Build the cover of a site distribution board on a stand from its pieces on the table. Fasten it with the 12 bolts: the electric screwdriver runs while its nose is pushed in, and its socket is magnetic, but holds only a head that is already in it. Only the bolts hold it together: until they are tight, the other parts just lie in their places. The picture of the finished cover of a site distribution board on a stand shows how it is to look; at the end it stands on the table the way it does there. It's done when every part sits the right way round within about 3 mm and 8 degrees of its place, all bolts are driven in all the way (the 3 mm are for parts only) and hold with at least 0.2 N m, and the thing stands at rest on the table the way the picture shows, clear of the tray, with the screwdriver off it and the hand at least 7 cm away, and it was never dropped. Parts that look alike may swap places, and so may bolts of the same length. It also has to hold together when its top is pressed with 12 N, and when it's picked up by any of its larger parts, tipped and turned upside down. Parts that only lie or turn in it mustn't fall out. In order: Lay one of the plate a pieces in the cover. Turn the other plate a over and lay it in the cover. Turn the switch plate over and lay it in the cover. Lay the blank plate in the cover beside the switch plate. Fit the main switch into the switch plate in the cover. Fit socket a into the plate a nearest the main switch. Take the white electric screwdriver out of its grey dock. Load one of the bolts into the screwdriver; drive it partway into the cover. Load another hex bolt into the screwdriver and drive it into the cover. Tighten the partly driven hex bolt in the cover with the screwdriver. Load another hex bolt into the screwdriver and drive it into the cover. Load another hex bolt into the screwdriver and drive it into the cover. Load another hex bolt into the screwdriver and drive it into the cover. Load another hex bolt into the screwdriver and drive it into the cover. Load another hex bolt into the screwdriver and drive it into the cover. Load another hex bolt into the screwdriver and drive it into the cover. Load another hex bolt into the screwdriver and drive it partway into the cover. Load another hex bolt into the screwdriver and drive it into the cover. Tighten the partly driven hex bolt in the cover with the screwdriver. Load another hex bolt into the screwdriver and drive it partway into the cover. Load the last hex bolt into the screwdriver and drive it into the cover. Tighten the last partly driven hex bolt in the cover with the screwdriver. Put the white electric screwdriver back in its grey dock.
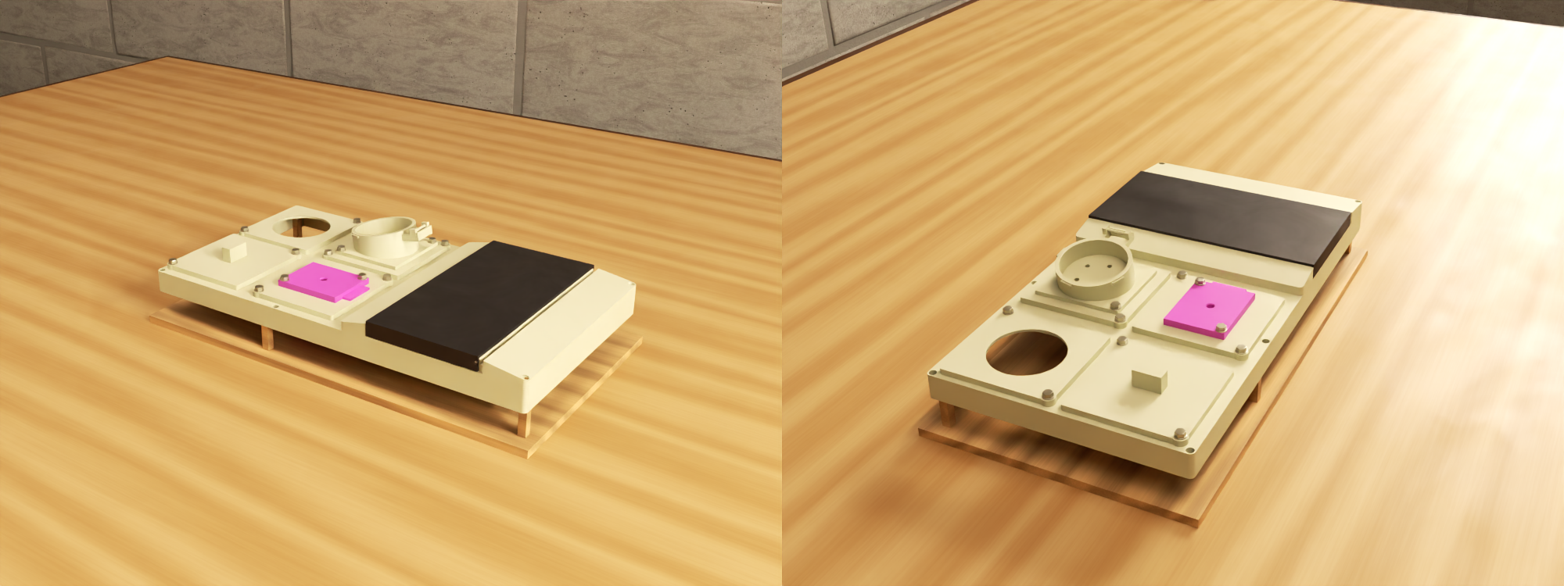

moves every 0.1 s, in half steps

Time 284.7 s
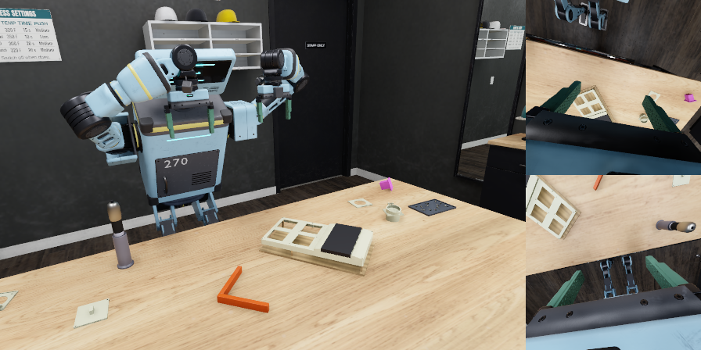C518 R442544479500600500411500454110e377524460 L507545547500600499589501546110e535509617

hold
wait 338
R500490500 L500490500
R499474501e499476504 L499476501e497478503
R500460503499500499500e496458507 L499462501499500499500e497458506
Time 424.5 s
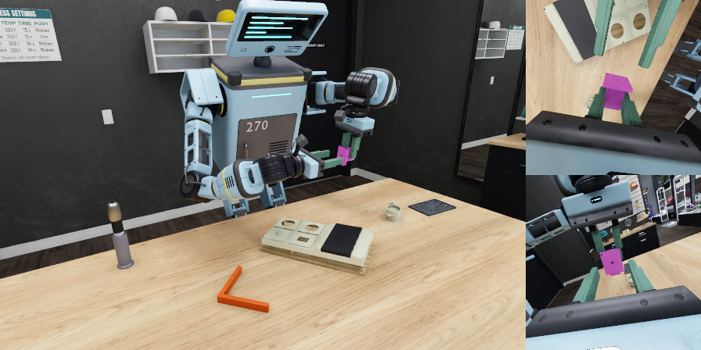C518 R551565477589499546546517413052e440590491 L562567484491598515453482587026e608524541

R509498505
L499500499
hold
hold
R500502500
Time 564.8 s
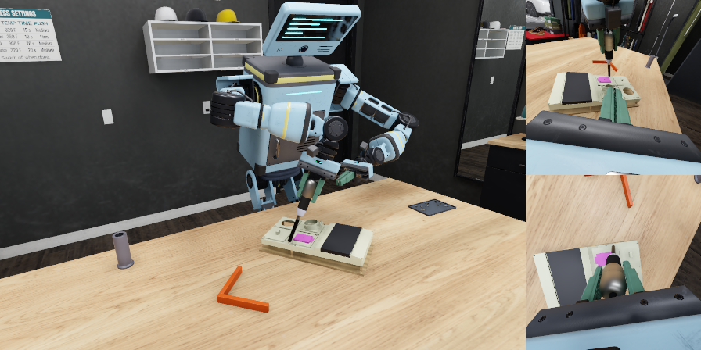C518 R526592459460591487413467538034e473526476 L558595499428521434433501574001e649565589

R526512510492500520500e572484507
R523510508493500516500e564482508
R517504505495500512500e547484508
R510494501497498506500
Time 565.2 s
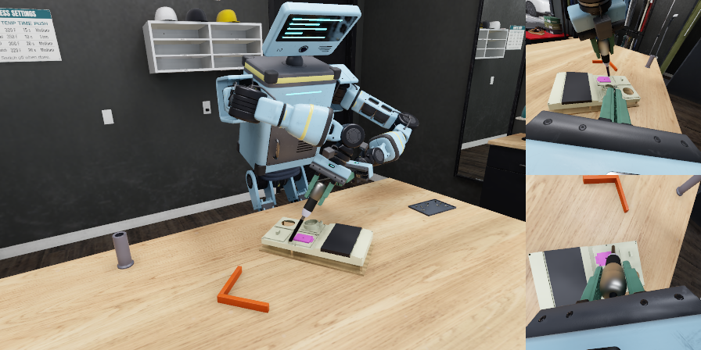C518 R530594461448583482419458540034e487523478 L558595499428521434433501574001e649565589

R506474500501498499500
R501464501503500494500e489474498
R504452501505500483500
R507452504509500473500
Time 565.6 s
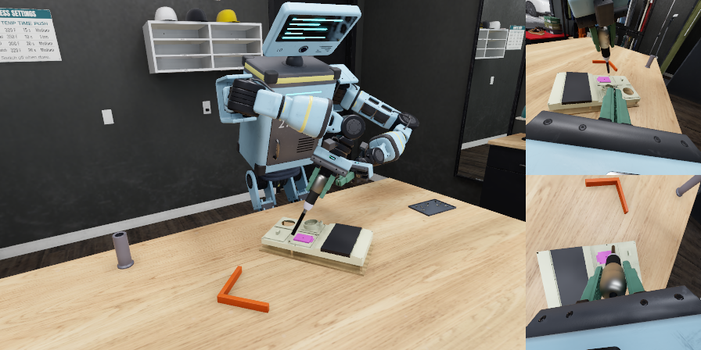C518 R532587461453587483416462539034e484518477 L558595499428521434433501574001e650565589

R507458504512500467500
R504470504513500466500
R506474503513500466500
R506476503513500466500
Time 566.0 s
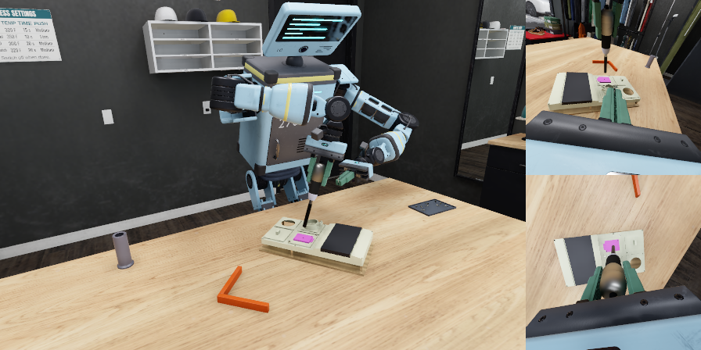C518 R533580462477597492409481536034e470515476 L558595499428521434433501574001e650565589

R506486503512500467500
R504500501512500470500
R503522500508500480500
R500536500505500488500
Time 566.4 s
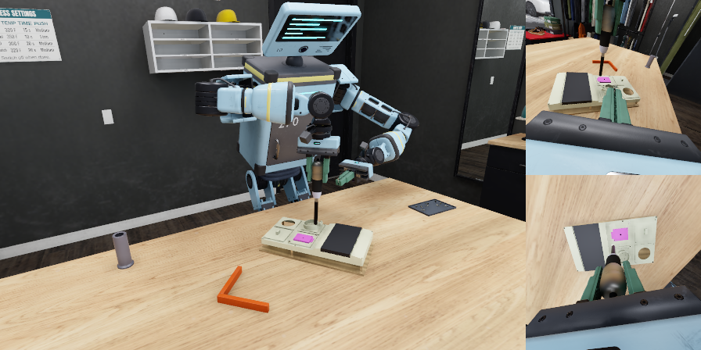C518 R534580462498600499406498535034e460518477 L558595499428521434433501574001e650565589

R500540500
R499532499
R499518499
R500506500
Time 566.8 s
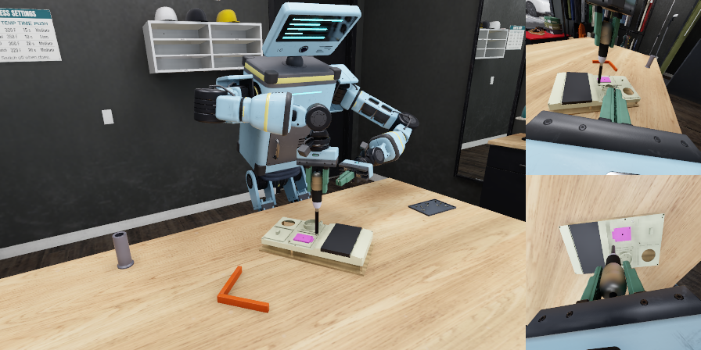C518 R534587462500600500406500535034e459522477 L558595499428521434433501574001e650565589

hold
R499502501
R499502501500504500500
R500500500500510500500
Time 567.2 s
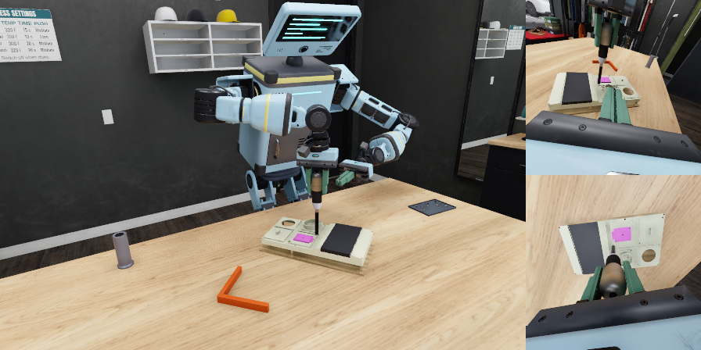C518 R534588462500600500407500536034e459522477 L558595499428521434433501574001e650565589

R500500500500518500500
R500500500500524500500
R500502500500530500500
R500500500499536499500
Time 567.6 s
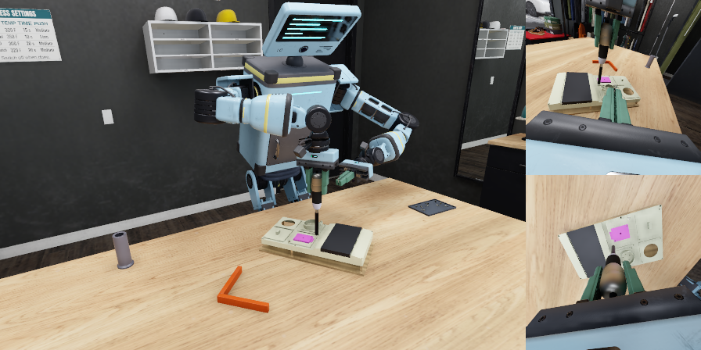C518 R534588462500600501414500552034e459523477 L558595499428521434433501574001e650565589

R500500500499536499500
R500500500500534500500
R501500499500522500500
hold
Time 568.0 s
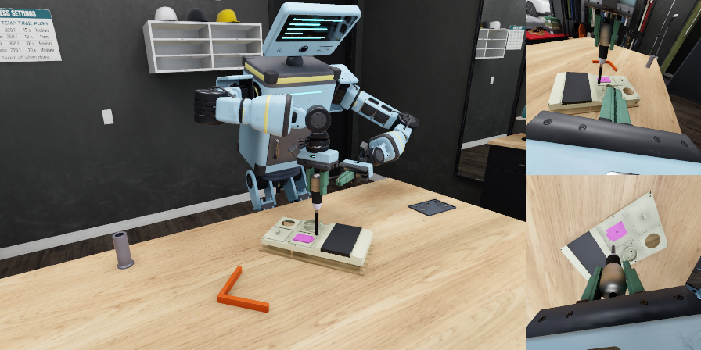C518 R534588462500600500429500570034e459523477 L558595499428521434433501574001e650565589

hold
hold
hold
hold
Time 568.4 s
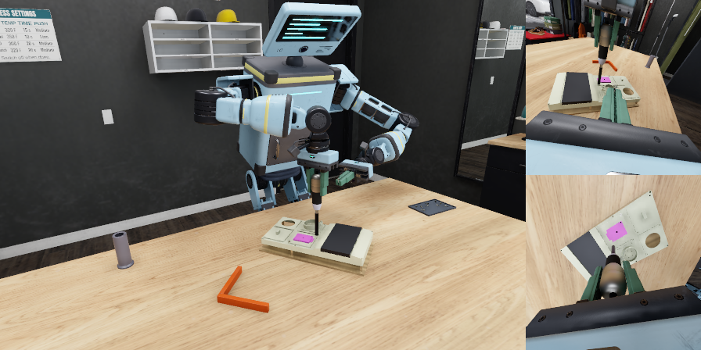C518 R534588462500600500429500570034e459523477 L558595499428521434433501574001e650565589

hold
hold
hold
hold
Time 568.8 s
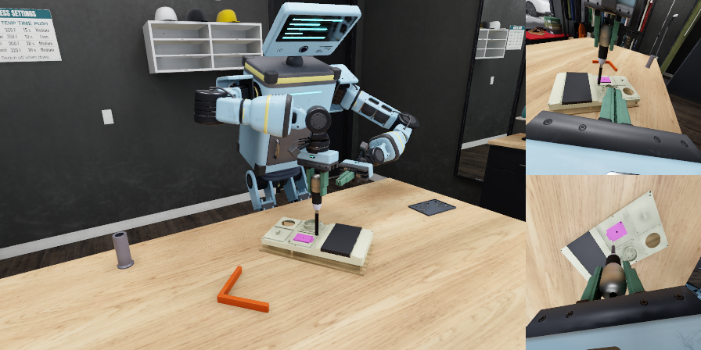C518 R534588462500600501429500570034e459523477 L558595499428521434433501574001e650565589

hold
hold
hold
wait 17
R500500500
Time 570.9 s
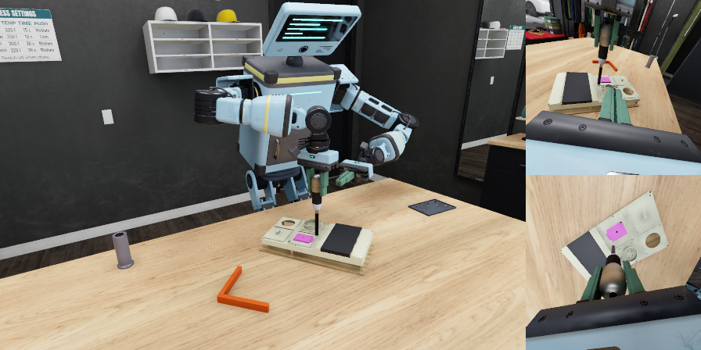C518 R534588462500600501429500570034e459523477 L558595499428521434433501574001e650565589

R500504500
R501508499
R501512499 L500500500
hold
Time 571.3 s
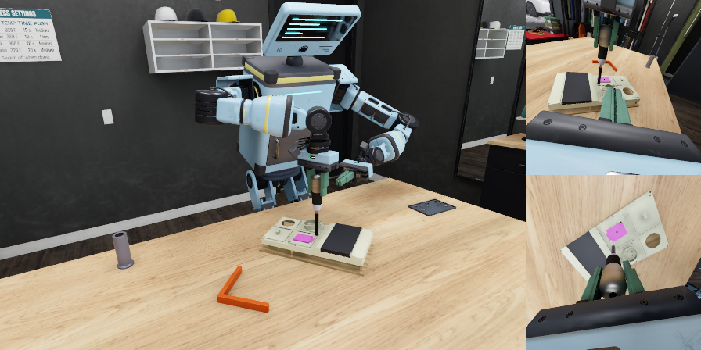C518 R534589462500600500429499570034e459523477 L558595499428521434433501574001e650565589

hold
hold
R500508500
hold
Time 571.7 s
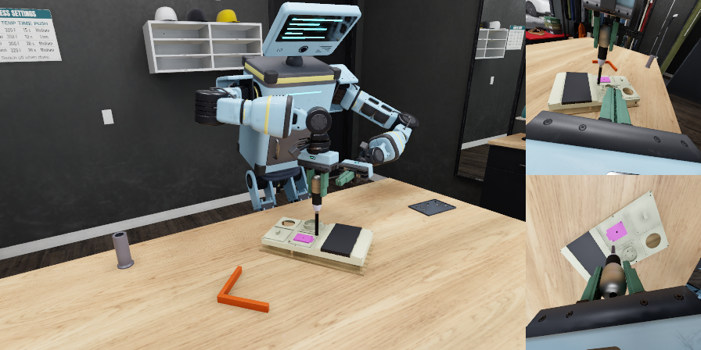C518 R534589462500600500429499570034e459524477 L558595499428521434433501574001e650565589

hold
R500508500
R500510500
hold
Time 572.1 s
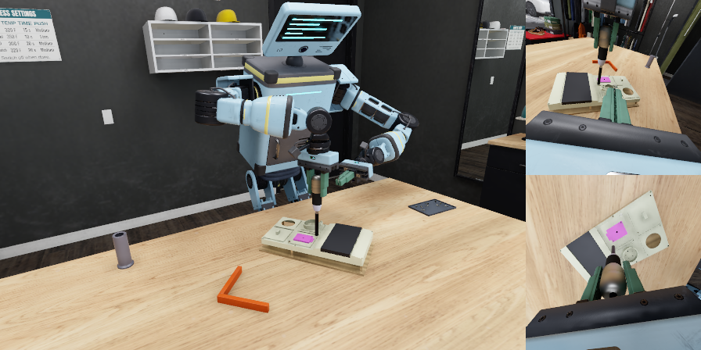C518 R534589462499600500429499570034e459524477 L558595499428521434433501574001e650565589

hold
R500510500
hold
hold
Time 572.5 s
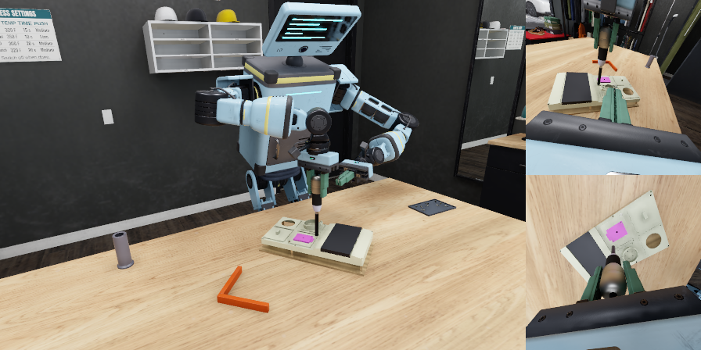C518 R534590462500600500429500570034e459524477 L558595499428521434433501574001e650565589

hold
hold
hold
hold
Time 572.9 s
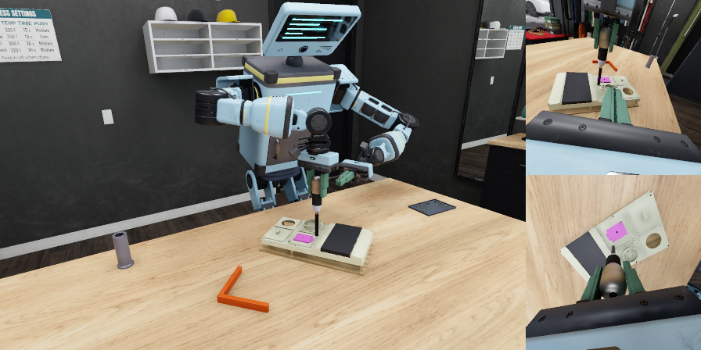C518 R534590462500600500429500570034e459524477 L558595499428521434433501574001e650565589

hold
hold
hold
R501508499
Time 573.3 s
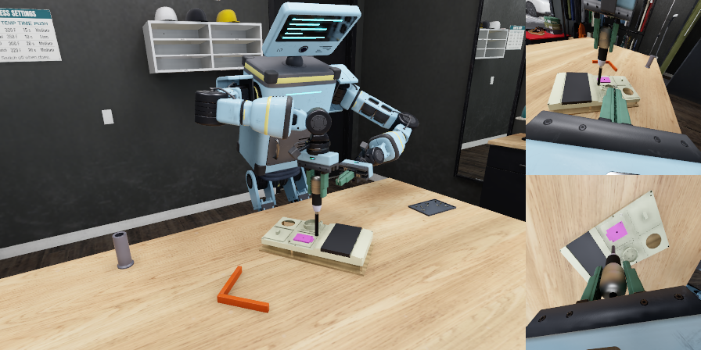C518 R534590462500600500429500570034e459524477 L558595499428521434433501574001e650565589

hold
hold
hold
hold
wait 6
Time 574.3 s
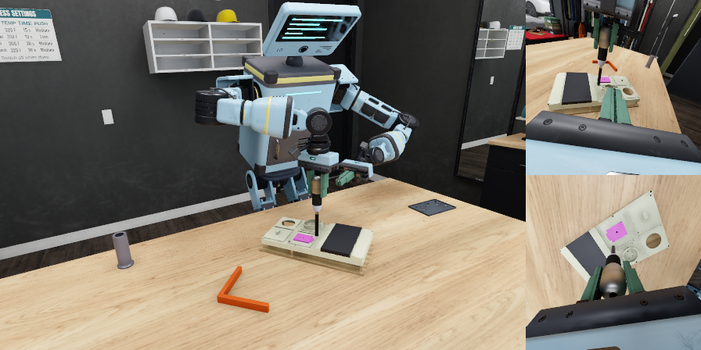C518 R534590462499600500429499570034e459524477 L558595499428521434433501574001e650565589

hold
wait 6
R500506500499500499500
R500500503
R504498507493500502500
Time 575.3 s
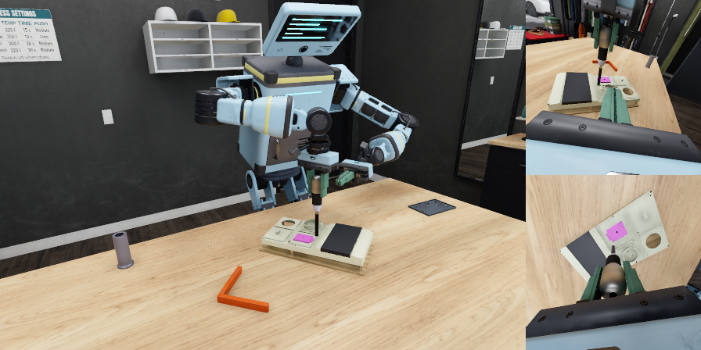C518 R534589462499600500429500570034e459524477 L558595499428521434433501574001e650565589

R509502514488500508500
R516502521482500511500
R519502526478500512500
R519504529476500514500
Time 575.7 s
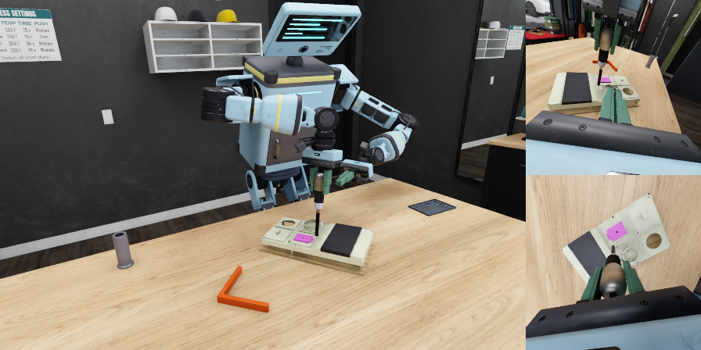C518 R537589466491599487429503570034e465522476 L558595499428521434433501574001e650565589

R519506529476500514500
R518508528479500513500
R519510526479500513500
R518510525479500513500
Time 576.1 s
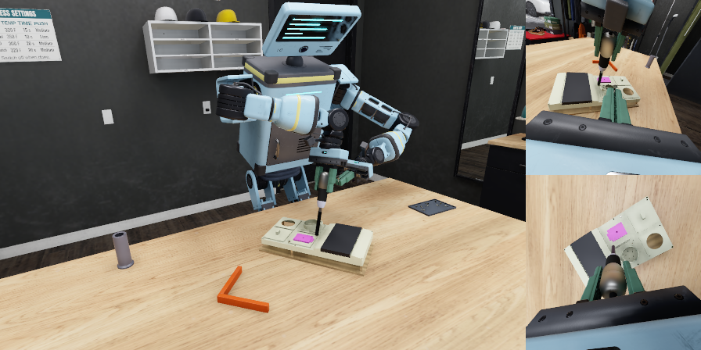C518 R540591472480594471428507569034e478521476 L558595499428521434433501574001e650565589

R516510523479500513500
R515510522481500512500
R514510524481498512500
R511506518486498509500
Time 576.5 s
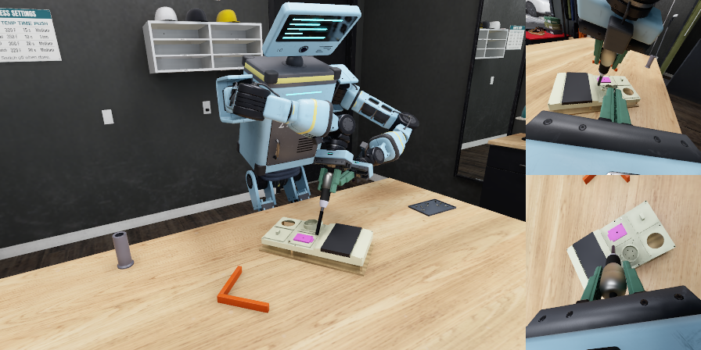C518 R544593477471586457427510568034e490522478 L558595499428521434433501574001e650565589

R508500512492500506500
R503488508
R502470504499500501500e507472504
R504450504501498499500e503444506
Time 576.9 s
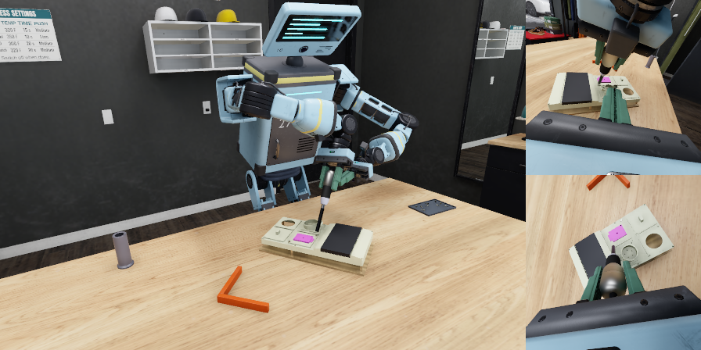C518 R545591479469583454427511568034e493519479 L558595499428521434433501574001e650565589

R506434511506496497500
R509428522513490495500
R514430532521484492500
R515436536525482491500e475466501
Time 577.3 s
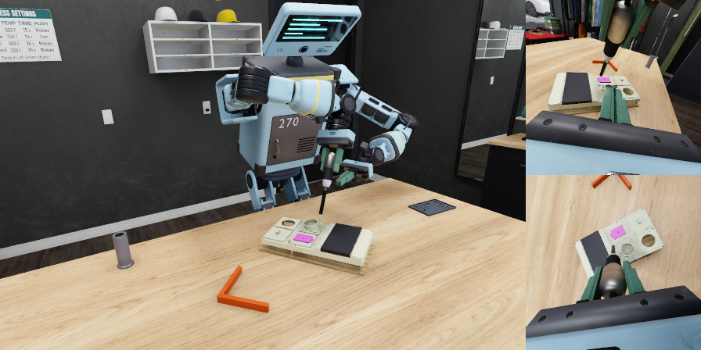C518 R547577483476588460423508563034e490509480 L558595499428521434433501574001e650565589

R517438538525482491500
R518442536527480489500
R518444530528480491500
R518446525528482491500
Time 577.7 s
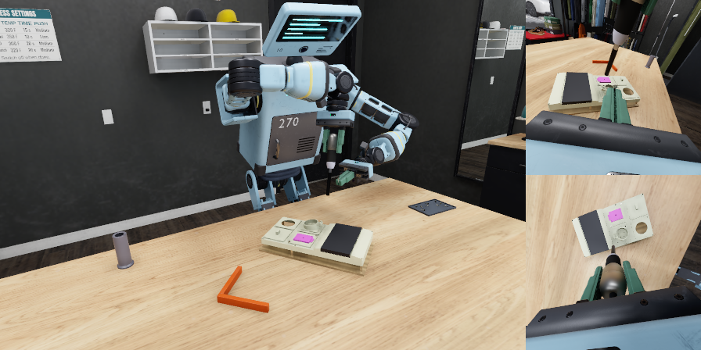C518 R551564491488596476415502552034e484504480 L558595499428521434433501574001e650565589

R522450523525482491500
R524454525525482491500
R526458527527480489500
R523474522519484491500
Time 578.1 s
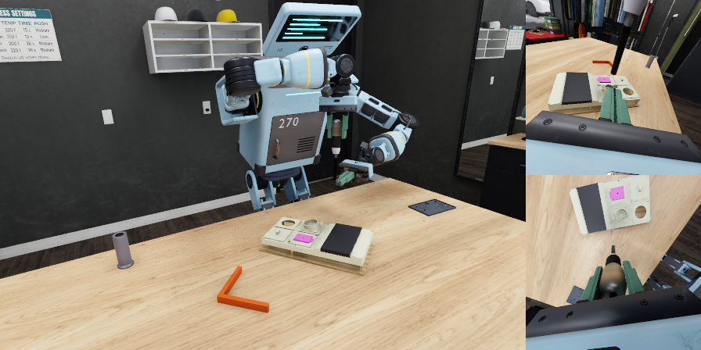C518 R556554496497600494408500539034e483504479 L558595499428521434433501574001e650565589

R513496512513492495500
R504506507507496498500
hold
R500500500
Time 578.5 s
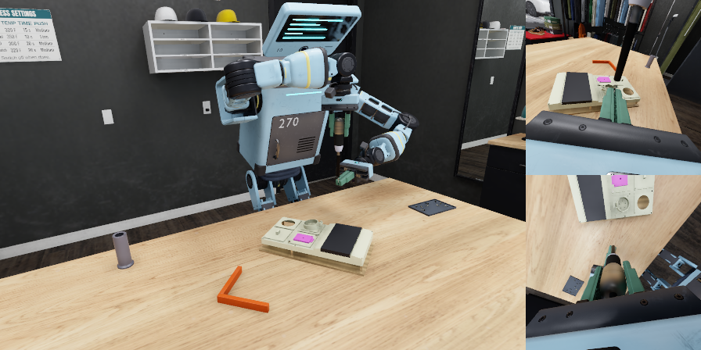C518 R557554498500600500406500535034e483506479 L558595499428521434433501574001e650565589

hold
hold
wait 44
L497498497
L496494493
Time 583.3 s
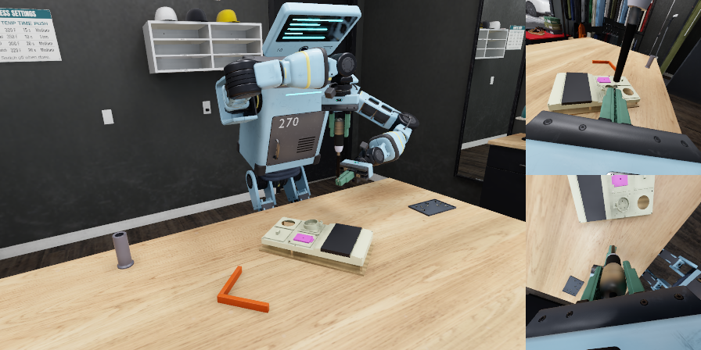C518 R557554498500600500406500535034e483506479 L558594498428521434433501574001e649565589

L496490493
L498492496
L500494500
hold
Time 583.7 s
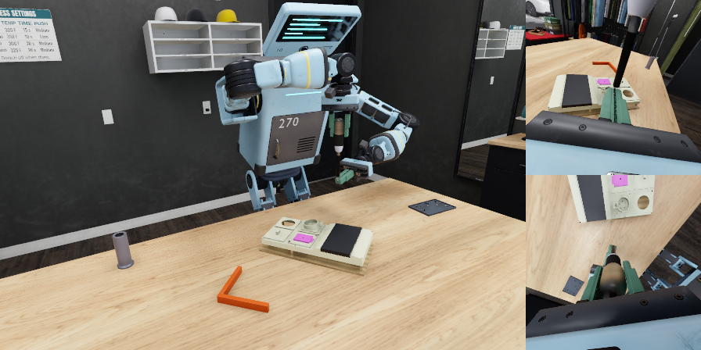C518 R557554498500600500406500535034e483506479 L557593498428521434433501574001e649564588

L500498500
L500498500
R500498500500510500500 L500496500
R499498499500526500500
R499498499500544500500e497488503 L499496501
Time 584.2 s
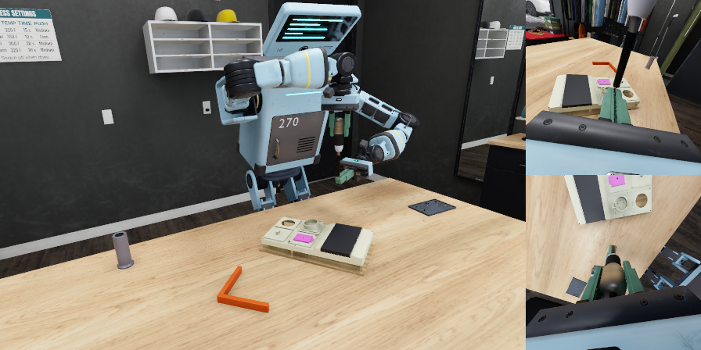C518 R557553498500600500410500544034e483505479 L557593498428521434433501574001e650564588

R500500500500560500500 L500496503
R500500500500568500500
R500502500499570501500 L499500501
R499500499499572501500
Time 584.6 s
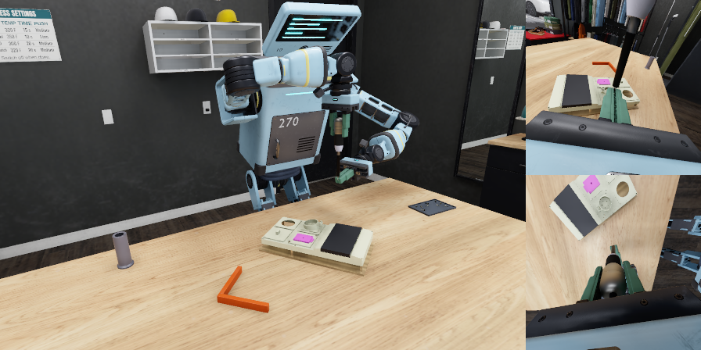C518 R557553498500600501440500580034e482503480 L557592498428521434433501574001e649564588

R499500499500572500500e499482504
R499498499500570500500 L501500501
R500498500497570500500
R500496500497572500500
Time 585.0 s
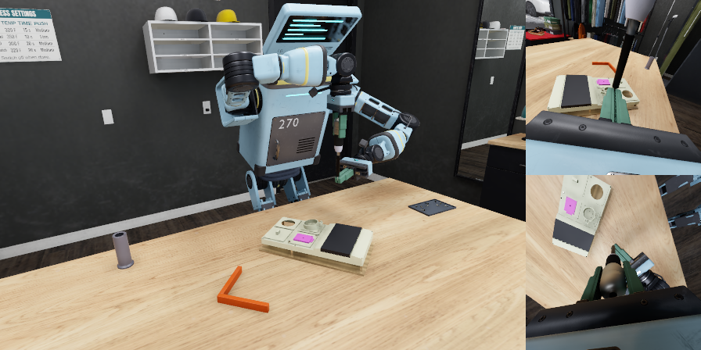C518 R557553498500600501490499599034e482500480 L557592498428521434433501574001e650565588

R499500499499570501500 L500500500
R499500499499550501500
R500500500499522501500
hold
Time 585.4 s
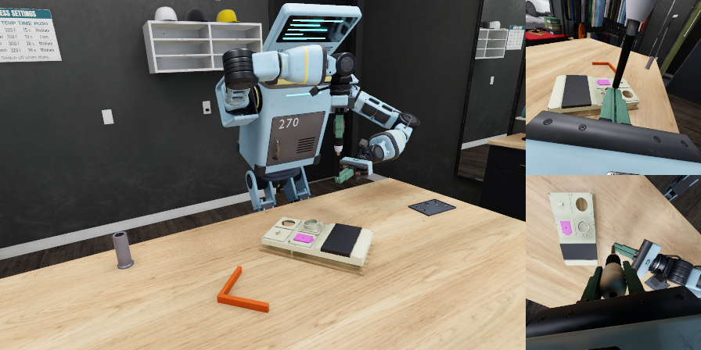C518 R557554498500600500526500597034e482499481 L557592498428521434433501574001e650564588

hold
hold
hold
hold
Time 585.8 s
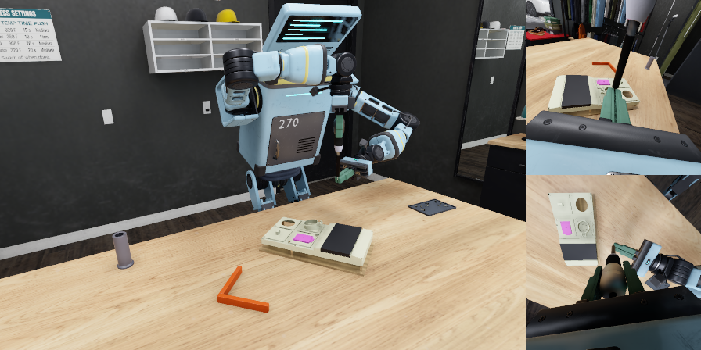C518 R557554498500600500525500597034e482499481 L557592498428521434433501574001e650564588

hold
hold
hold
hold
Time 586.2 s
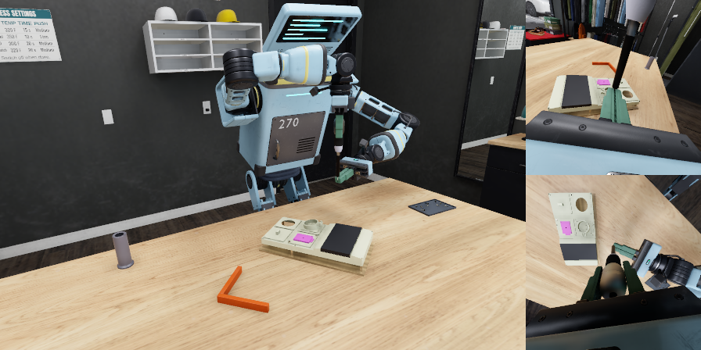C518 R557554498500600500525500597034e482499481 L557592498428521434433501574001e650564588

hold
hold
hold
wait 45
L500500500500500500514
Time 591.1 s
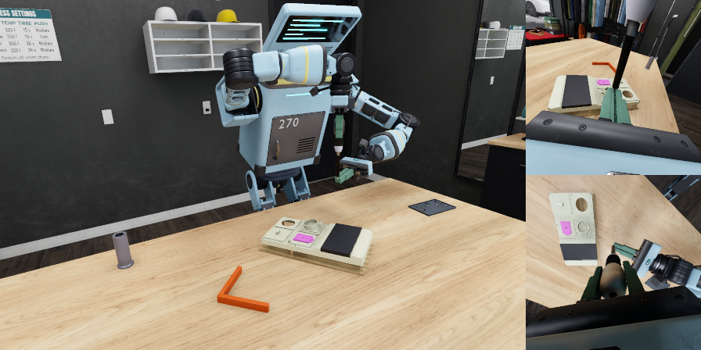C518 R557554498500600500525500597034e482499481 L557592498428521434433501574004e650564588

L500500500500500500507
R500498500 L503500503
L516500512
R499498499 L532502522504498498500
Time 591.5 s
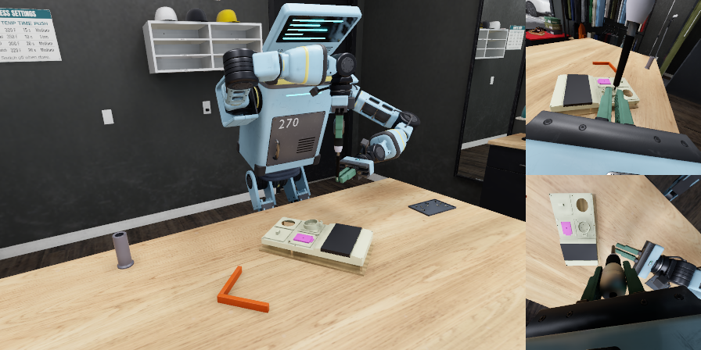C518 R557554498500600500525500597034e482499481 L560592499428521434433501574007e651564589

R493496490 L553512525514492494500
R482496478 L570524524524486489505e530468541
R467510459 L576532521529484486500
R454530441 L574534517531482488500
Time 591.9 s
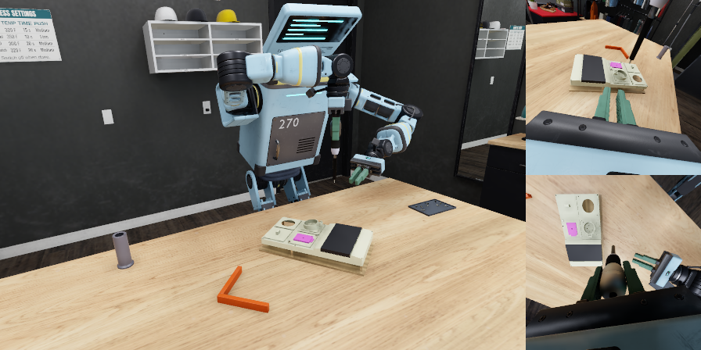C518 R552555491500600500525500597034e477500480 L575597504437538432425494566012e657557597

R448544430 L573532513532482486500
R448548424 L570534513534482488500
R448548424 L568532515532482486500
R445552424e446530496 L571534517532482486500e512462508
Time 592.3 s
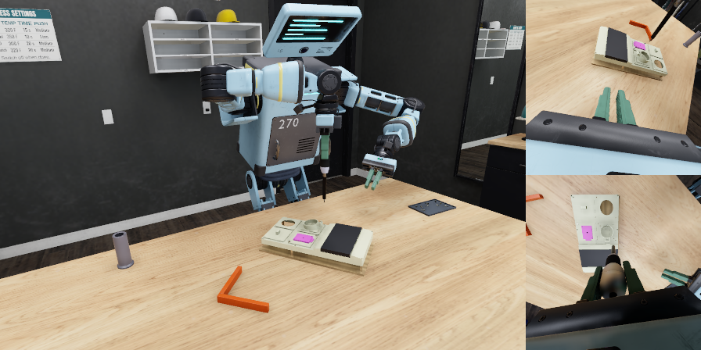C518 R541566475500600500525500597034e465508478 L590605507451560437416487553012e660549601

R445550424 L573530519532484486500
R448550427 L574528520532482486500
R457552438 L573528521532482486500
R467550453 L573526521532482486500
